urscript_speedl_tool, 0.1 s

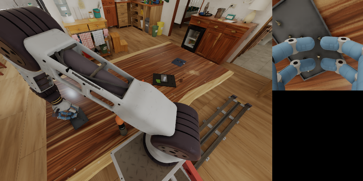R -446 603 272, 13 98 -16, -96 8 -28, 7, tips 18 -11 130, 18 12 131, -18 12 130, -18 -11 131. Base. Head -34 50. Camera 1388, 0 77 64, 100 0 0

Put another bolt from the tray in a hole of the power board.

speedl(in_tool([-0.007, -0.002, 0.036, 0.00, 0.00, 0.00]), a=5)
rq_move(241)
set_thumb([0.000, 0.000, 0.000])
set_index([0.000, 0.000, 0.000])
set_middle([0.000, 0.000, 0.000])
set_ring([0.000, 0.000, 0.000])
set_base([0.000, 0.000, 0.00])
set_head([0.00, 0.00])
